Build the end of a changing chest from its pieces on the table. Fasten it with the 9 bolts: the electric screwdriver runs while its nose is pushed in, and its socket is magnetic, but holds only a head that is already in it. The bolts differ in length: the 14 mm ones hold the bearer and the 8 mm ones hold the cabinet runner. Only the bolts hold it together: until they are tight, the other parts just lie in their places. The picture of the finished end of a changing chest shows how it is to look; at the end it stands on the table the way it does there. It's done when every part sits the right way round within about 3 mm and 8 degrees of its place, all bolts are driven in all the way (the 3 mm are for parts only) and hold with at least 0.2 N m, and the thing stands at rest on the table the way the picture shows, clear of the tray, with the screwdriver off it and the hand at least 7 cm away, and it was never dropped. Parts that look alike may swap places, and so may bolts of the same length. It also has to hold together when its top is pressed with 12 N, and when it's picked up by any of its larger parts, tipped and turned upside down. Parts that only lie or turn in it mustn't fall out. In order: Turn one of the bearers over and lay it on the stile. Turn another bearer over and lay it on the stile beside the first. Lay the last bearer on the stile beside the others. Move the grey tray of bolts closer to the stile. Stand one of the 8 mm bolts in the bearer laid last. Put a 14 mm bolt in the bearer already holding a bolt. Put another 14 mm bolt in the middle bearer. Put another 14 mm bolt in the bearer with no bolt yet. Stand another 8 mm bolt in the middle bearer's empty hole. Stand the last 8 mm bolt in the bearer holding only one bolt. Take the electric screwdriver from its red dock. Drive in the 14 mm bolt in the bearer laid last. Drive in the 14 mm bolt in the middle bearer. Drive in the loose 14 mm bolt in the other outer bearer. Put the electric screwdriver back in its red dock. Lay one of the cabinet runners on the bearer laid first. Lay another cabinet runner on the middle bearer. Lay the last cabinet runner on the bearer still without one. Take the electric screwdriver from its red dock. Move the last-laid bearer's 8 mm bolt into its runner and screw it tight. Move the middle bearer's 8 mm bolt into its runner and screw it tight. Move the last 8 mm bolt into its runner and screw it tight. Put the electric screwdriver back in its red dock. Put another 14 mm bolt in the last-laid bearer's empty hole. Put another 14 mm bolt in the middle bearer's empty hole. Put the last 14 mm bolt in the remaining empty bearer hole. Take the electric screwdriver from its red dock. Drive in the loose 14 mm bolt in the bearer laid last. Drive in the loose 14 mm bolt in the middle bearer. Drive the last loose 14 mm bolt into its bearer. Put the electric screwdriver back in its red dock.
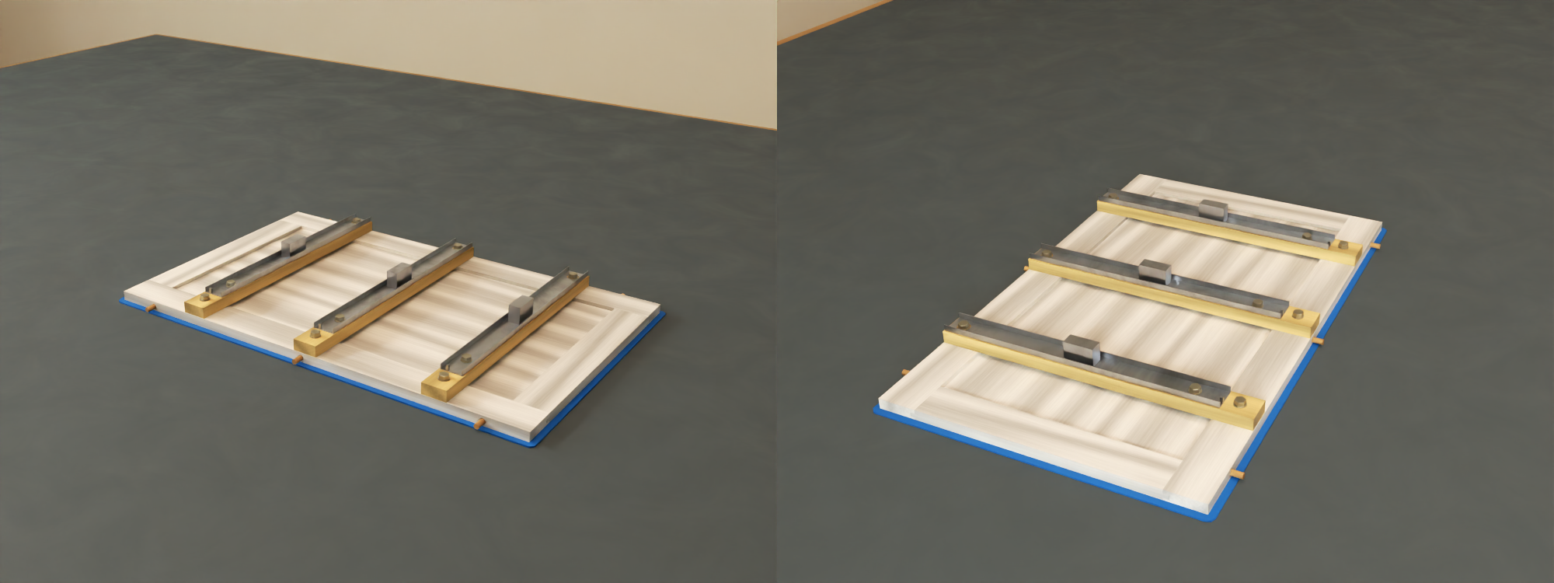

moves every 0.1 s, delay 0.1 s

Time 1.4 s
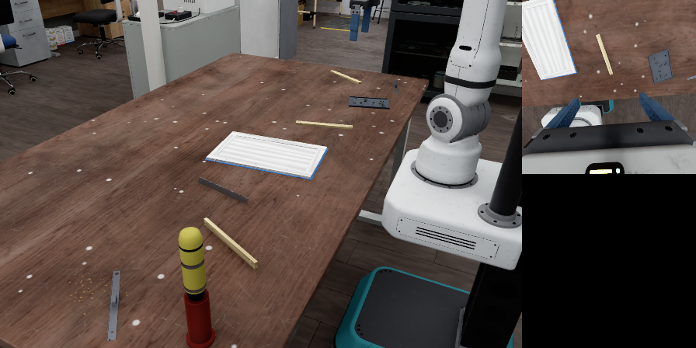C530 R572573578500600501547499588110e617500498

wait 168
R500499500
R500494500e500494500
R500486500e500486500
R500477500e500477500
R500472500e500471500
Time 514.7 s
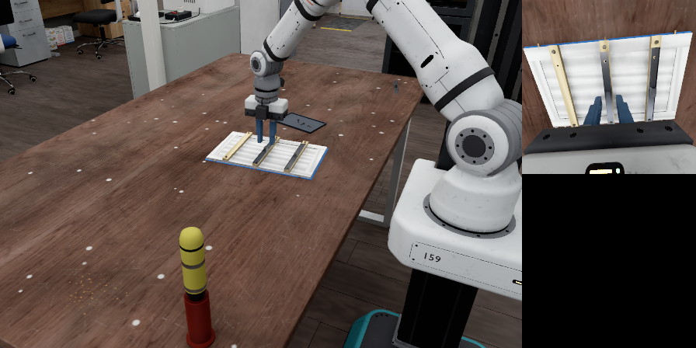C530 R503638534500600499593500463026e548516482

R499509501
R499507501
R499505500
R500504500
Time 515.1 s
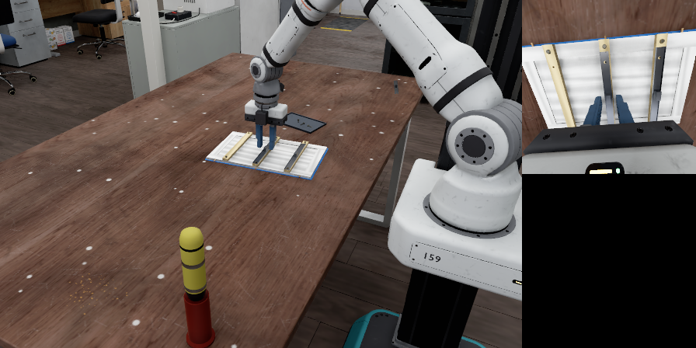C530 R503642534500600499593500463026e547519483

hold
hold
R500500500500500500474
hold
hold
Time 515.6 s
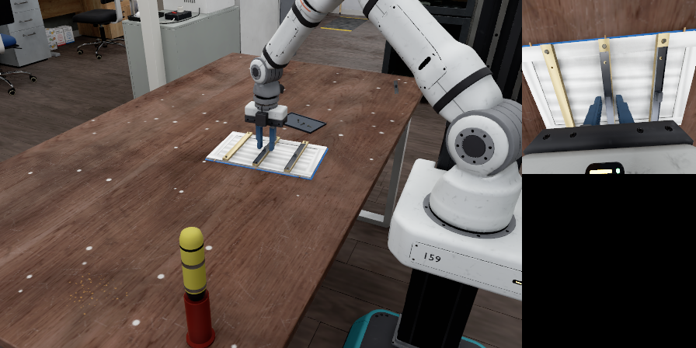C530 R503643534500600499593500463026e547519483

hold
hold
hold
hold
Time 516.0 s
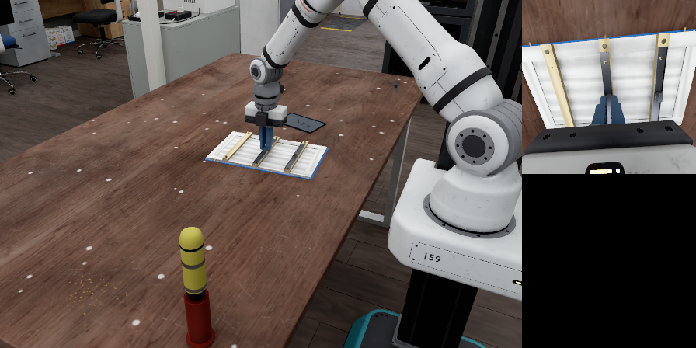C530 R503643534500600499593500463007e547519483

hold
hold
R500501500
hold
R500501499
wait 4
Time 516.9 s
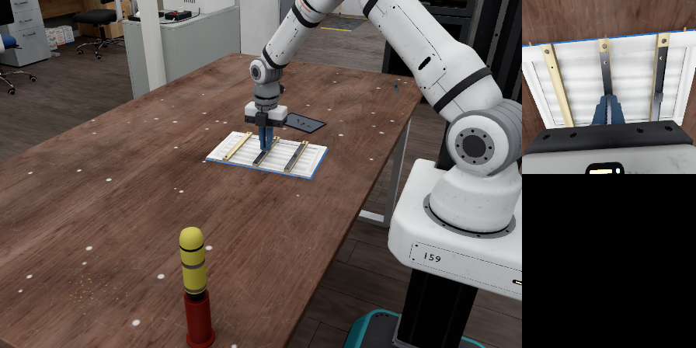C530 R503643534500600500593500463007e546519483

hold
hold
hold
hold
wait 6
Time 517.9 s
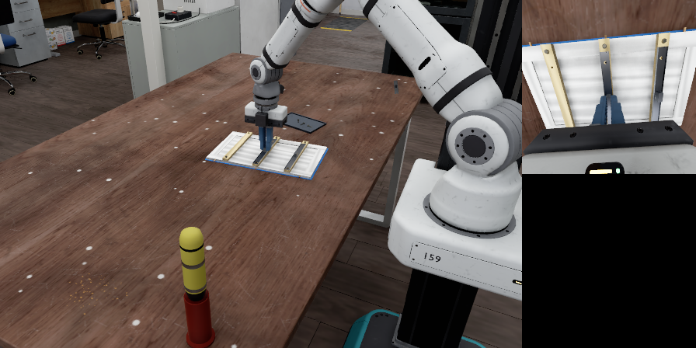C530 R503643534500600500593500463007e546519483

hold
hold
hold
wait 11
R500501498
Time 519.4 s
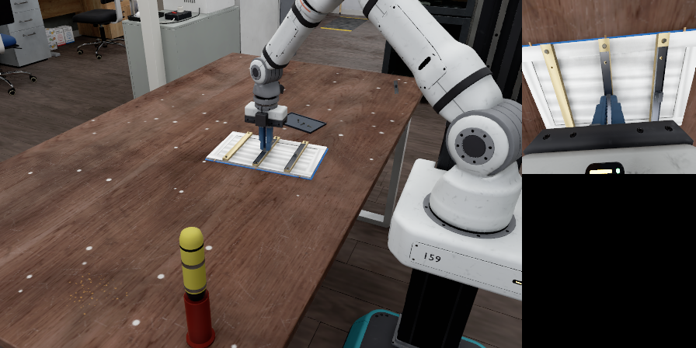C530 R503643534500600499593500463007e546519483

hold
R500500498
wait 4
R501500498
R500500499
R499500499
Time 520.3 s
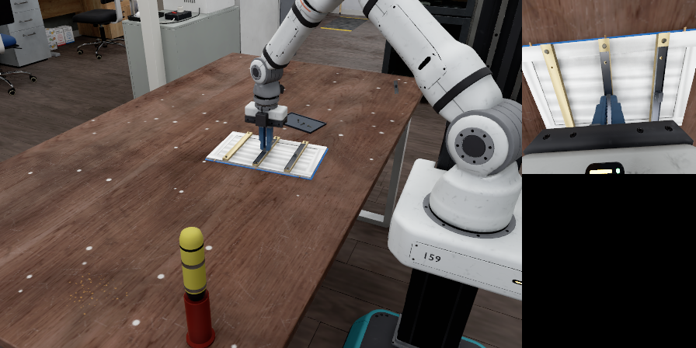C530 R503643534500600500593500463007e547519483

R500500499
R501500499
hold
R500500500
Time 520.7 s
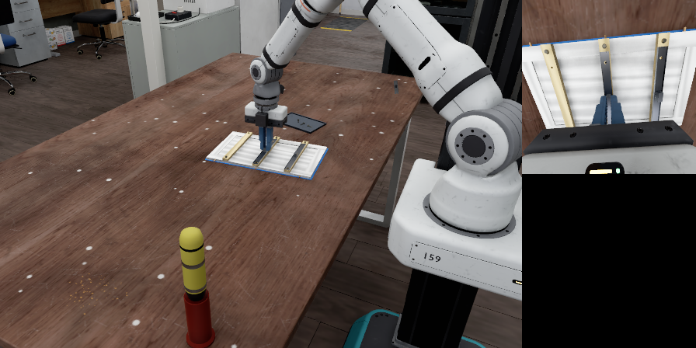C530 R503643534500600500593500463007e547519483

R500500499
hold
hold
R500500500
hold
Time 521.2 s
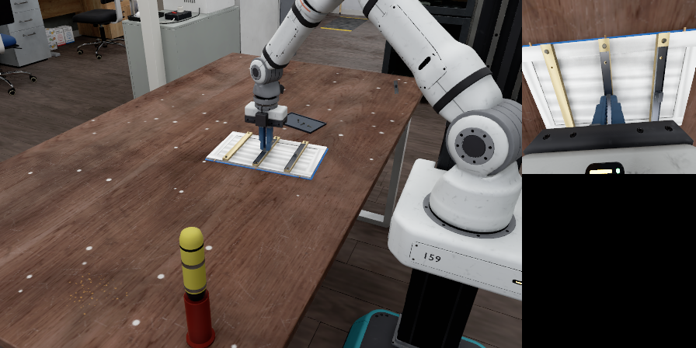C530 R503643534500600499593500463007e547519483

hold
hold
hold
hold
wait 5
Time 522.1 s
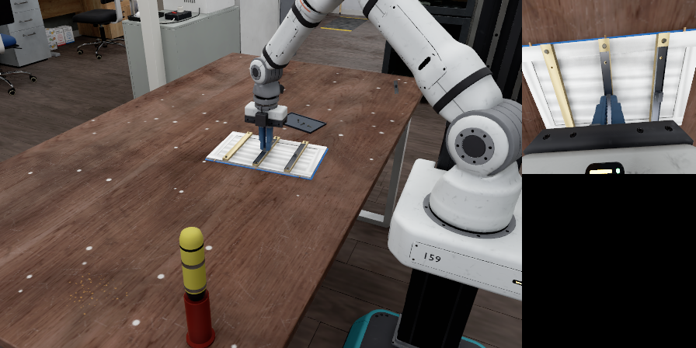C530 R503643534500600499593500463007e546519483

hold
hold
hold
hold
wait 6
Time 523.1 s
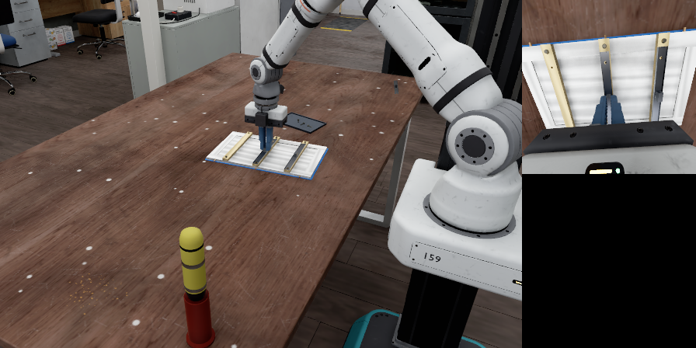C530 R503643534500600499593500463007e546519483

hold
hold
hold
hold
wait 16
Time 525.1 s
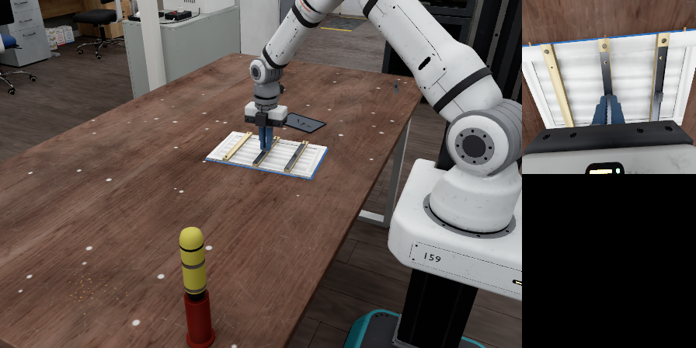C530 R503643534500600499593500463007e546519483

hold
hold
hold
hold
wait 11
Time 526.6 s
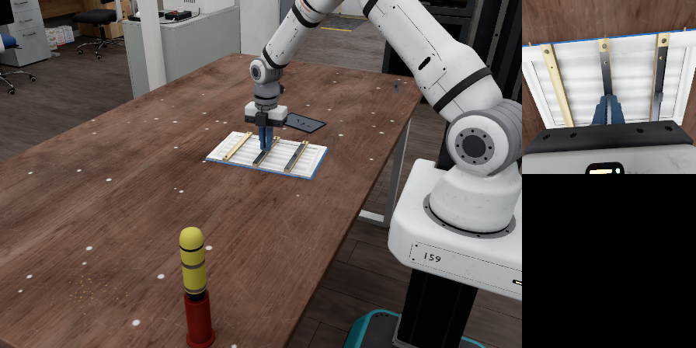C530 R503643534500600499593500463007e546519483

hold
hold
hold
hold
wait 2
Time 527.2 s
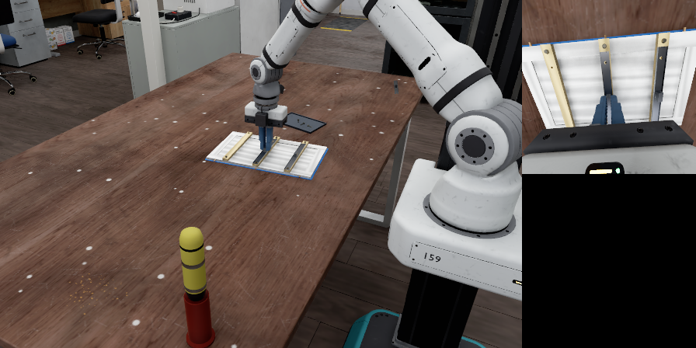C530 R503643534500600499593500463007e546519483

hold
hold
hold
hold
hold
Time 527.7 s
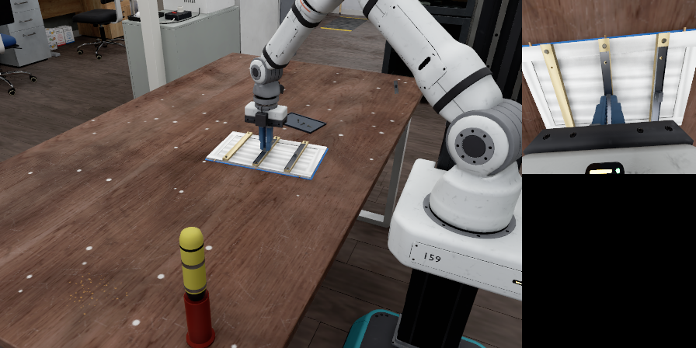C530 R503643534500600499593500463007e546519483

hold
hold
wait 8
R500500500500500500519
hold
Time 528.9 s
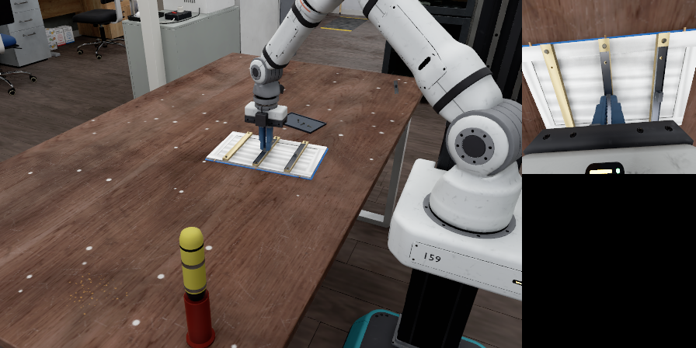C530 R503643534500600499593500463007e546519483

hold
hold
hold
hold
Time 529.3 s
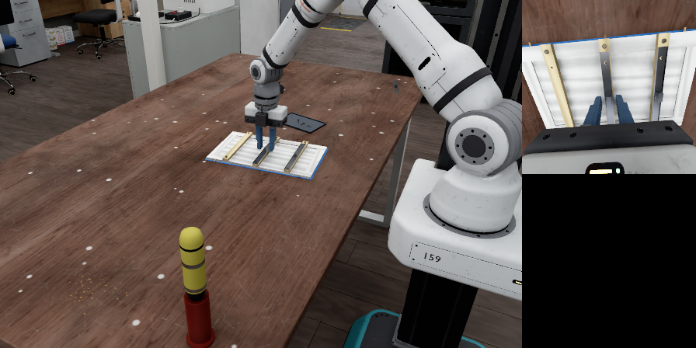C530 R503643534500600499593500463026e546519483

R500496500
R501486499
R501475499
R502466501
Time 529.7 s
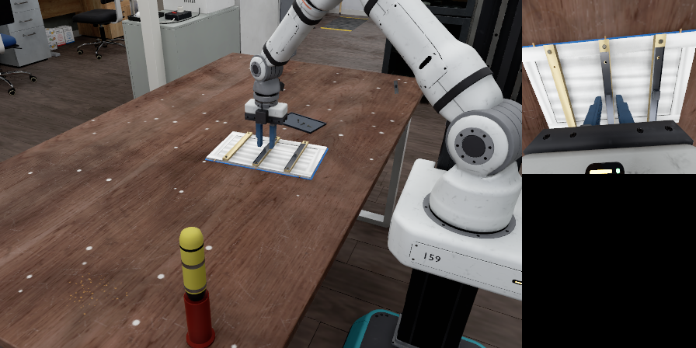C530 R503639534500600499593499463026e547518483

R501466502
R500473501
R499484500
hold
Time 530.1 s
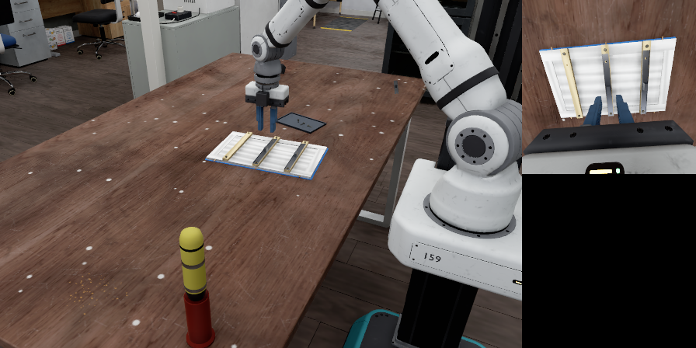C530 R503627534500600499593500463026e551512479

hold
hold
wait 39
B497500500
B493500500
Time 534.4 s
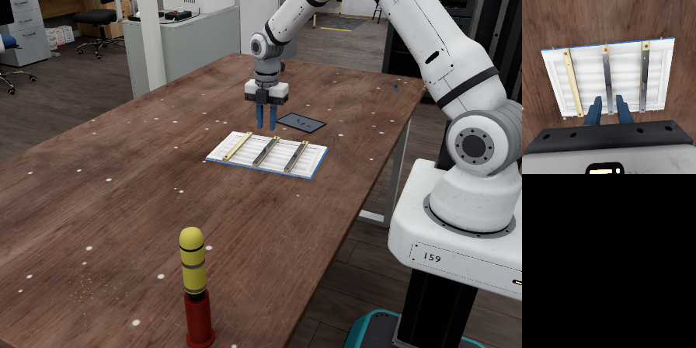C530 R503627534500600499593500463026e551511478

B489500500
B486500500
B482500500
B477500500
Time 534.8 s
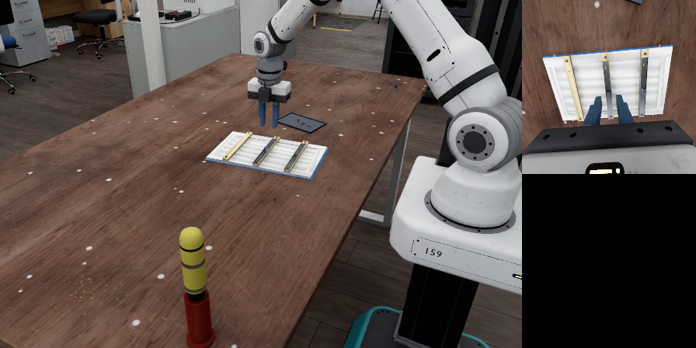C530 R505627539500600499593500463026e553511482

B473500500
B470500500
B467500500
B463500500
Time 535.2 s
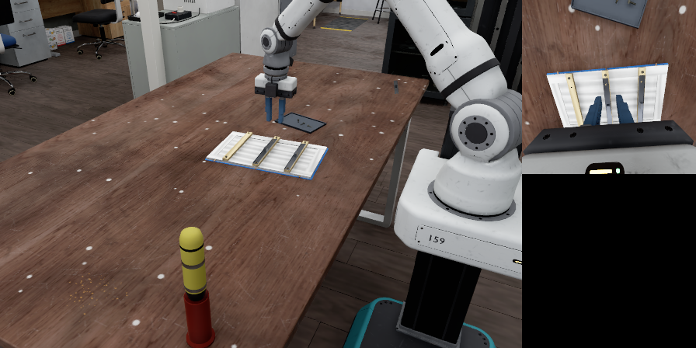C530 R510627549500600499593500463026e558511491

B459500500
B457500500
B455500500
B452500500
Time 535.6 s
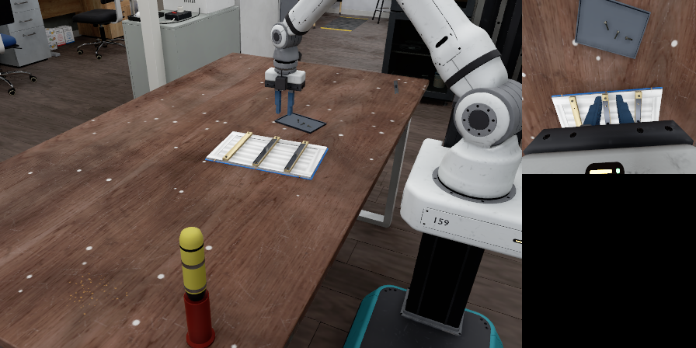C530 R518627563500600499593500463026e565511505

B449500500
B448500500
B447500500
B445500500
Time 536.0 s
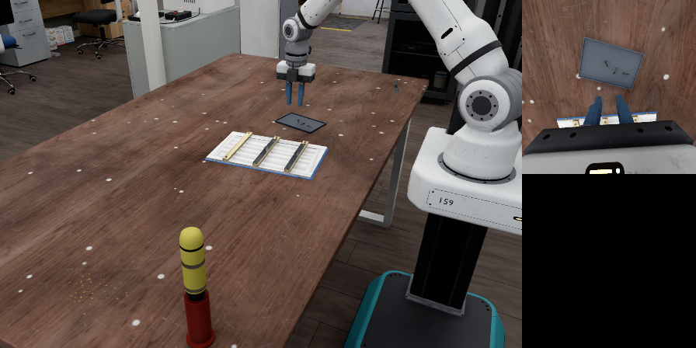C530 R528627582500600499593500463026e574511523

B444500500
B444500500
B444500500
B443500499
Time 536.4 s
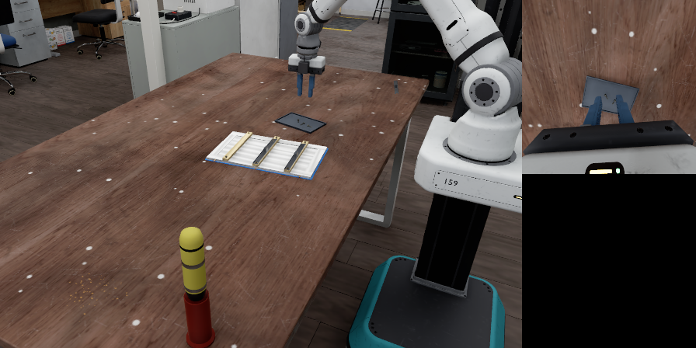C530 R538627602500600499593500463026e585511544

B443500499
B444500499
B446500499
R501500500 B447500499
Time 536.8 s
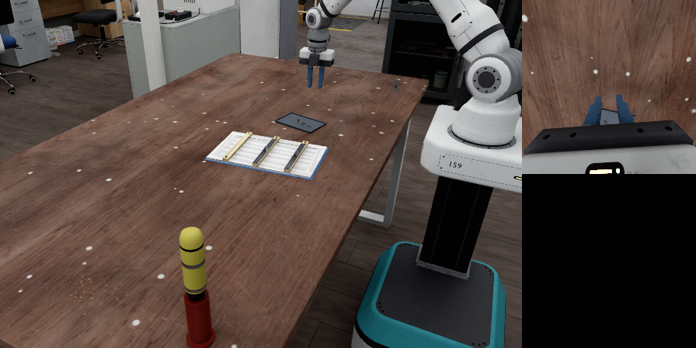C530 R548627622500600499593500463026e595511564

B448500499
B449500499
B452500499
B454500499
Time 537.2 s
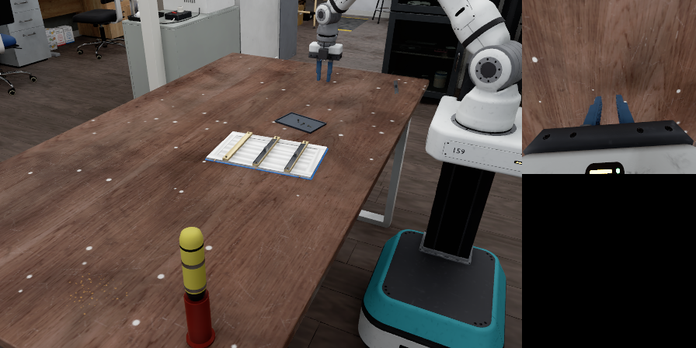C530 R557627639500600499593500463026e605511583

R500499499 B457500499
B460500499
B463500499
B466500499
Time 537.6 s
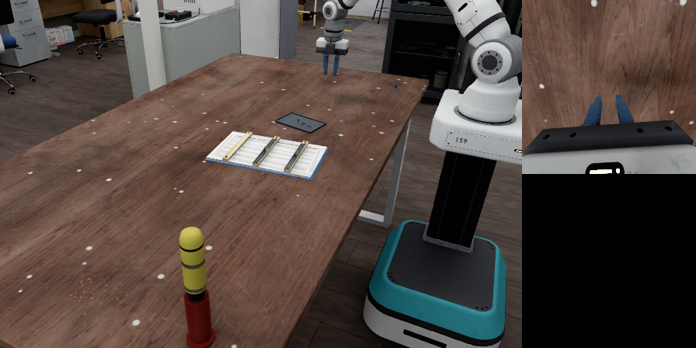C530 R566626656500600499593500463026e613511599

B469500499
B473500499
B477500499
B481500499
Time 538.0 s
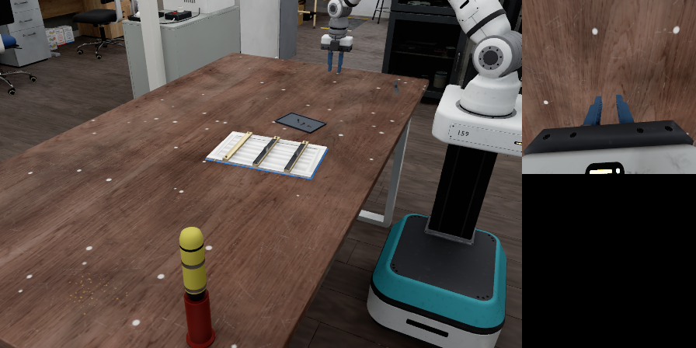C530 R572626667500600499593500463026e619511610

B485500499
B489500499
B493500499
hold
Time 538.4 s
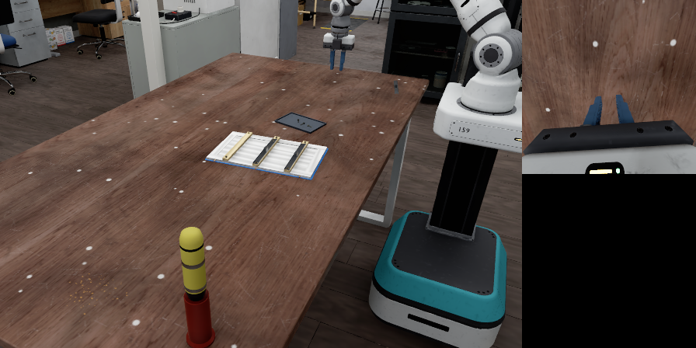C530 R575626672500600499593500463026e622511616

hold
hold
hold
hold
hold
